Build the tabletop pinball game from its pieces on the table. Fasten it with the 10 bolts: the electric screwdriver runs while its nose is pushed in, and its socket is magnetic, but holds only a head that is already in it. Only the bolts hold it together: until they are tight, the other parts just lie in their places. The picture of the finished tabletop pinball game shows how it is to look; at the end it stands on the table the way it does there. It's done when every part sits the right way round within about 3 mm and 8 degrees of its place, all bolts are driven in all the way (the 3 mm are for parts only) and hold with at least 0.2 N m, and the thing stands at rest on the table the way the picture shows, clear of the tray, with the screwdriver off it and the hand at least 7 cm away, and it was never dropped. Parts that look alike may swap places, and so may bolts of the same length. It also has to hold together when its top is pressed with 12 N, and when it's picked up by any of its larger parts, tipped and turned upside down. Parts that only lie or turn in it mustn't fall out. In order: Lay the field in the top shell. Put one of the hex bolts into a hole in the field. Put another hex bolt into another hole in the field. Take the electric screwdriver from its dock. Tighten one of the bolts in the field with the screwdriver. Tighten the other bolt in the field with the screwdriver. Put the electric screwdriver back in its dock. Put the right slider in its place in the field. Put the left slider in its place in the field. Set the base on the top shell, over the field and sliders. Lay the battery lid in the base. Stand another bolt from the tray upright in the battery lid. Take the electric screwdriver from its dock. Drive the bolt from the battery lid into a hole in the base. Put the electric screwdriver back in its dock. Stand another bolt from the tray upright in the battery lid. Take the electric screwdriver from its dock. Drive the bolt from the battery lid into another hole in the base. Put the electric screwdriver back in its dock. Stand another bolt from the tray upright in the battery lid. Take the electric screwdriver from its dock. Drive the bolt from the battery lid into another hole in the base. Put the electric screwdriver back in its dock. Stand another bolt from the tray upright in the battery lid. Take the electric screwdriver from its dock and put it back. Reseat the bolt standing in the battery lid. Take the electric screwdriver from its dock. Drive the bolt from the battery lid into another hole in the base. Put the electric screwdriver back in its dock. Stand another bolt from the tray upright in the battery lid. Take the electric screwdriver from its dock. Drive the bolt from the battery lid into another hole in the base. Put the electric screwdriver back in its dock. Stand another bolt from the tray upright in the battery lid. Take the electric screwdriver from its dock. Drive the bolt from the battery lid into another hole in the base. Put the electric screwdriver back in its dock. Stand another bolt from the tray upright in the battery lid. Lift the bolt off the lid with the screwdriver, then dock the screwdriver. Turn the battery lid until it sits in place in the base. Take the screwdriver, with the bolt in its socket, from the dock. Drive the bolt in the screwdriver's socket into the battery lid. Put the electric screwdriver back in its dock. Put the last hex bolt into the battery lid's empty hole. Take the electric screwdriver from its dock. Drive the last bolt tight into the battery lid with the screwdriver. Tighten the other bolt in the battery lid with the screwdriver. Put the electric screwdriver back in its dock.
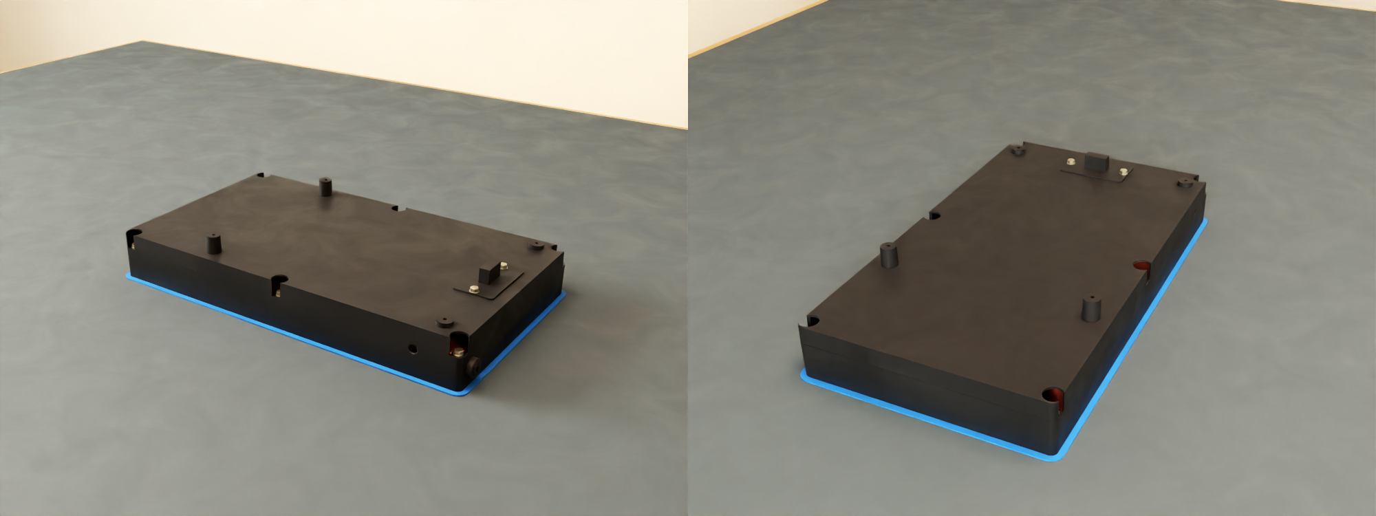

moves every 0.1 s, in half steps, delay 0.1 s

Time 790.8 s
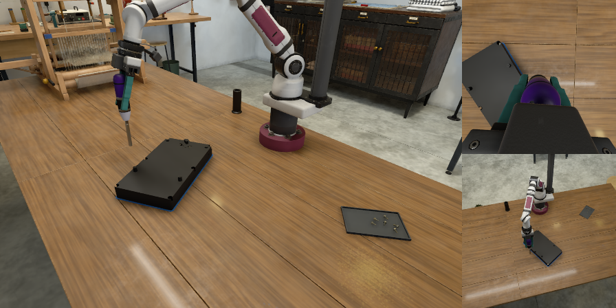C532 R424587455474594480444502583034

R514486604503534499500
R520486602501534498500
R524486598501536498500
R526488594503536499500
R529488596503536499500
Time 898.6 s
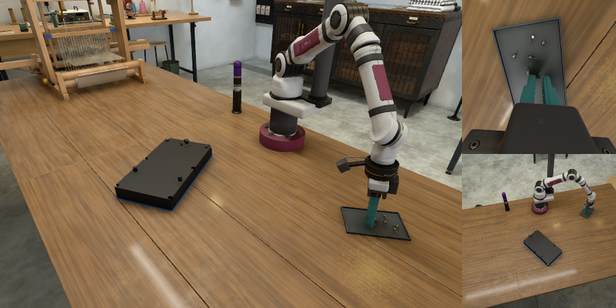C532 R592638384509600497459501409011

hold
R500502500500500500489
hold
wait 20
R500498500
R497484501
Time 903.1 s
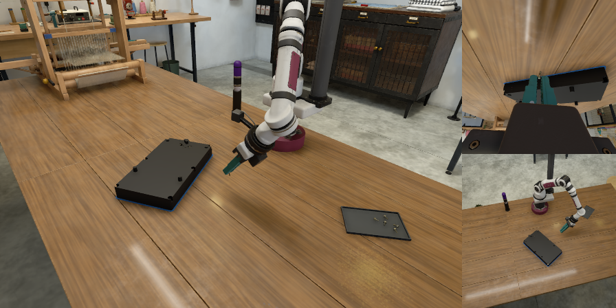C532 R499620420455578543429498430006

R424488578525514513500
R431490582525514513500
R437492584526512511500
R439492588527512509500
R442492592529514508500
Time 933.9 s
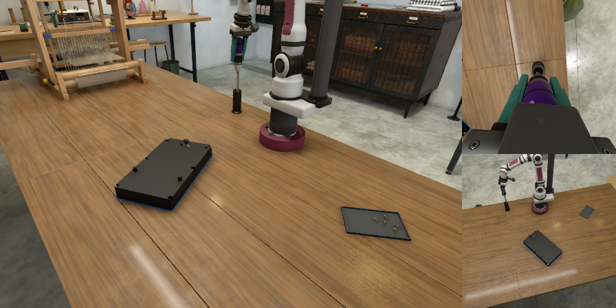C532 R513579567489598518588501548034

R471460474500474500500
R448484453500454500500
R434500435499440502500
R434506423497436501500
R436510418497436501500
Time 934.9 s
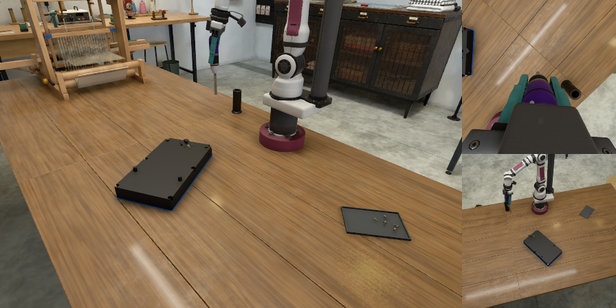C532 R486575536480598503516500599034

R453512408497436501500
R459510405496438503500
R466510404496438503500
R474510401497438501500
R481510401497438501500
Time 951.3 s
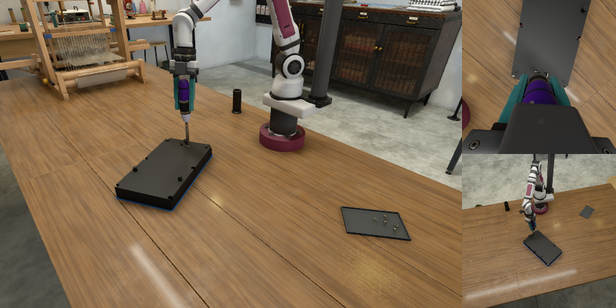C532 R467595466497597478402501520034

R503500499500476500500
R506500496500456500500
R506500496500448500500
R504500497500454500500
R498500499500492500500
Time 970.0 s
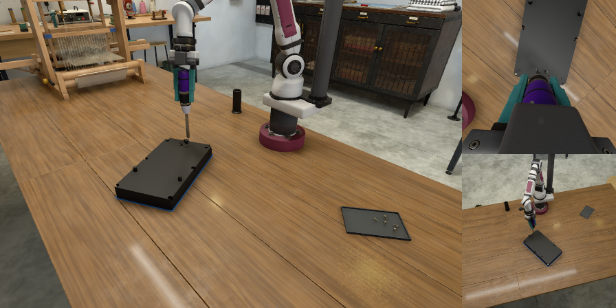C532 R468588467497597477402501521034

hold
hold
hold
hold
hold
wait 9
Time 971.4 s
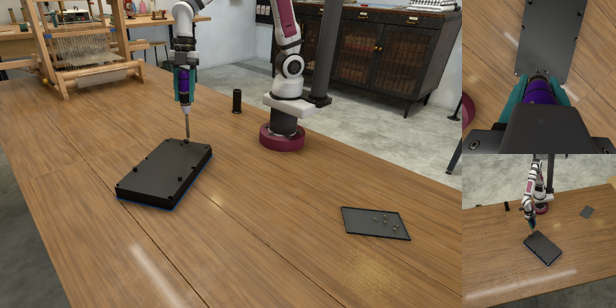C532 R468588467497597477402501521034

hold
hold
hold
hold
hold
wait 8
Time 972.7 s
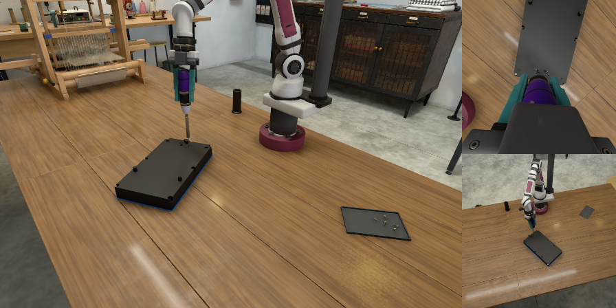C532 R468588467497597477402501521034

hold
hold
hold
hold
hold
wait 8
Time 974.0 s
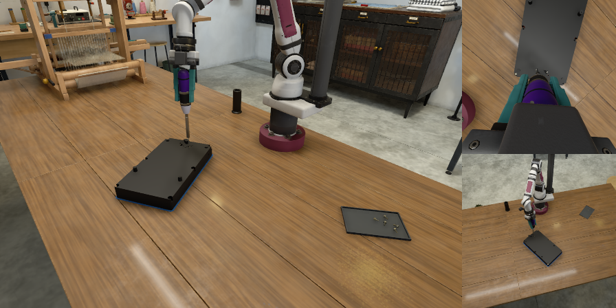C532 R468588467497597477402501521034

hold
hold
hold
hold
hold
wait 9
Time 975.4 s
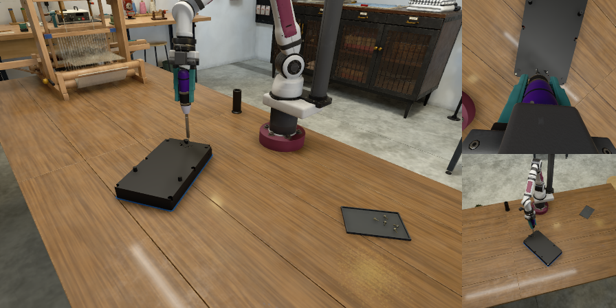C532 R468588467497597477402501521034

hold
hold
hold
hold
hold
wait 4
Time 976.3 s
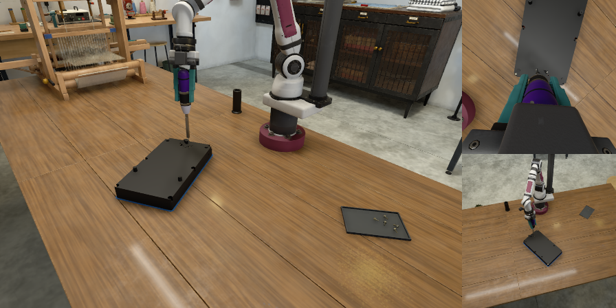C532 R468588467497597477402501521034

hold
hold
hold
hold
hold
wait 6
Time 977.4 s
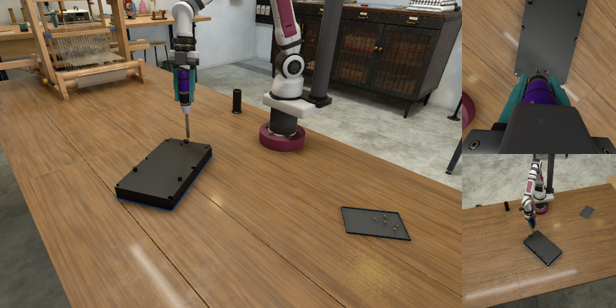C532 R468588467497597477402501521034

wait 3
R497494501
R487488507502506501500
R473482518504516505500
R450478528506528505500
R432480537508536506500
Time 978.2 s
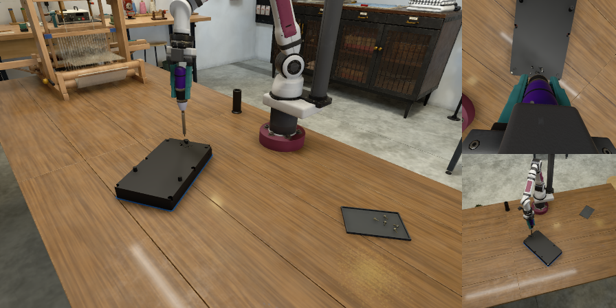C532 R463586469493598480404499529034

R428502540510538507500
R435522534509534509500
R460530520505522507500
R486528506503510504500
R496516498
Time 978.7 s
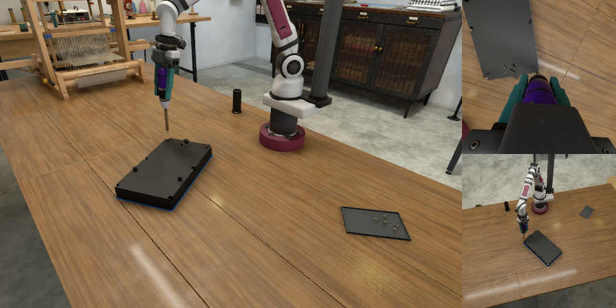C532 R449589478484598489416492553034

R501504498
hold
hold
R500498500
hold
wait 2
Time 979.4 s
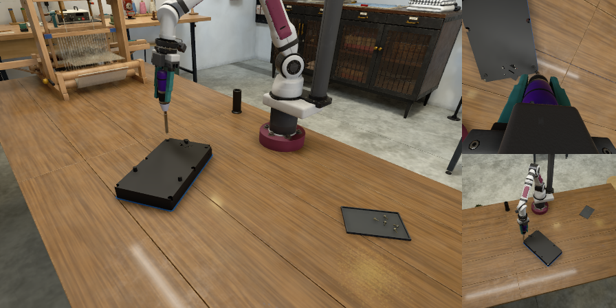C532 R448591477484598490416492554034

hold
hold
hold
hold
hold
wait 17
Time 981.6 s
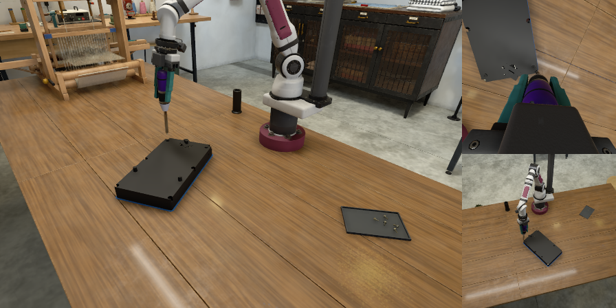C532 R448591477484598490416492554034

hold
hold
hold
hold
hold
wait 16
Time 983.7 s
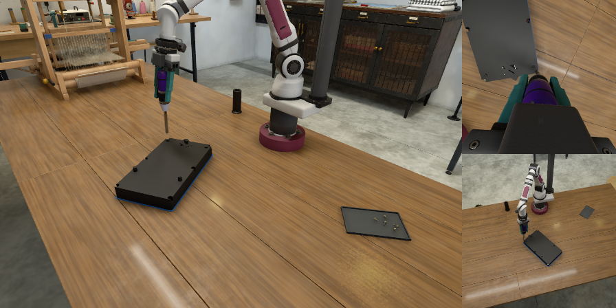C532 R448591477484598490416492554034

hold
hold
hold
hold
hold
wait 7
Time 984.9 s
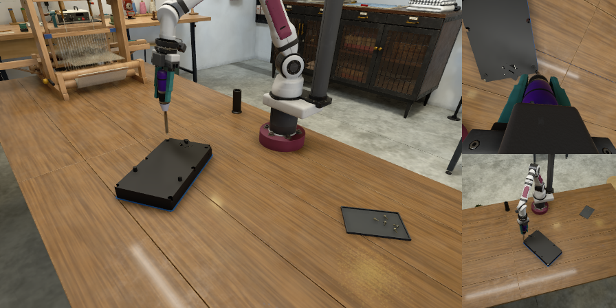C532 R448591477484598490416492554034

hold
hold
hold
hold
hold
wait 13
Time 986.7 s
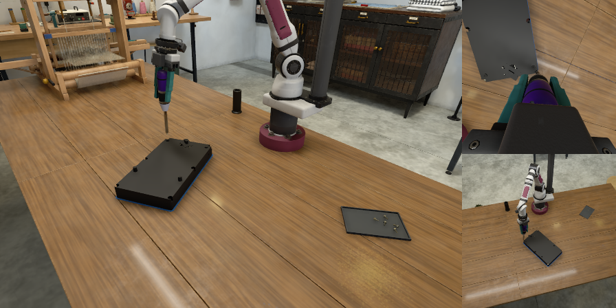C532 R448591477484598490416492554034

hold
hold
hold
hold
hold
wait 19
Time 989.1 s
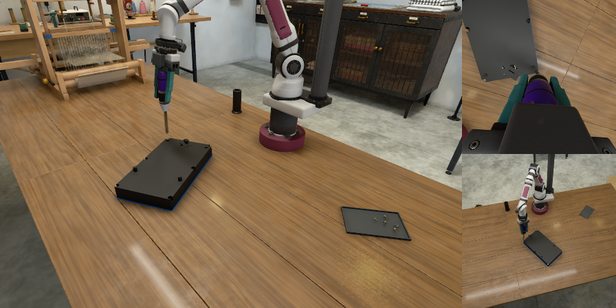C532 R448591477484598490416492554034

hold
hold
hold
hold
hold
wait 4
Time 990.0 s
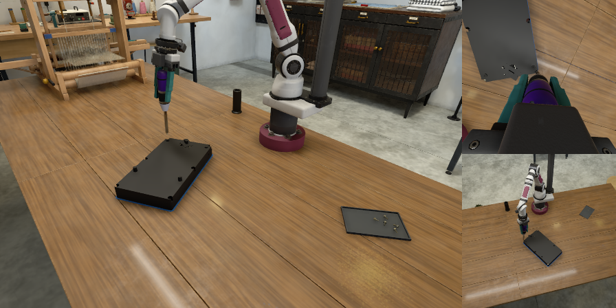C532 R448591477484598490416492554034

hold
R500502500
R500514500
R500522500
R499518502
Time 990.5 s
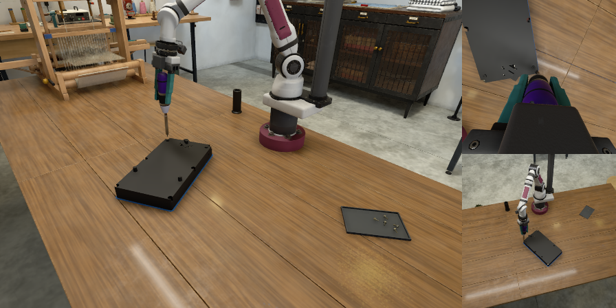C532 R448593477484598490416492554034

R500514504
R500510504
R499506502
R501502498
R502500496
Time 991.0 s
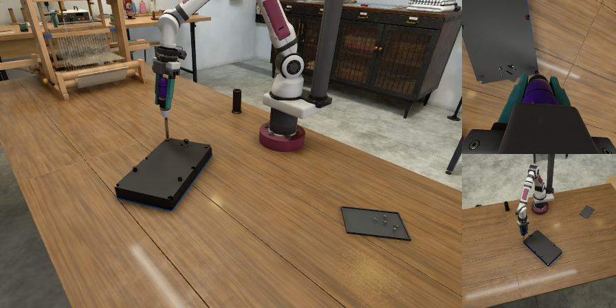C532 R448597478484598490416492554034

R500498496
R500498496
R502498496
hold
R500496504495500497500
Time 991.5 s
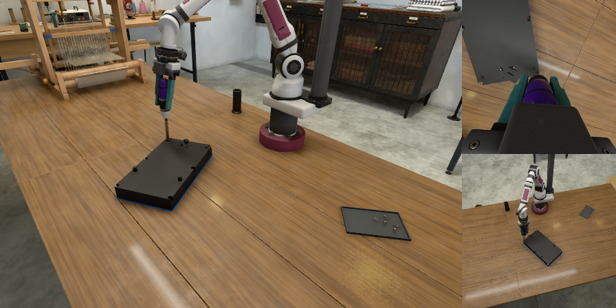C532 R448597477484598490416491554034

R497496510491500495500
R497496510491500495500
R497498510491500495500
R497498510491500495500
R495500509491500495500
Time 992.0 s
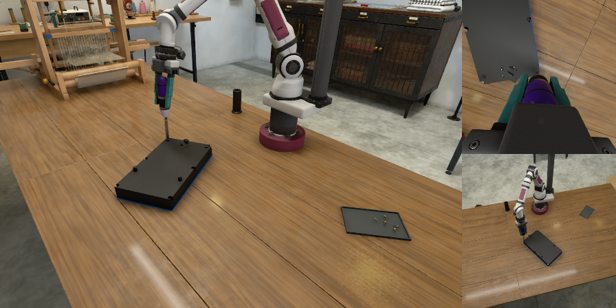C532 R448597479487598482416498554034

hold
hold
hold
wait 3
R500500500501500498500
R499504502
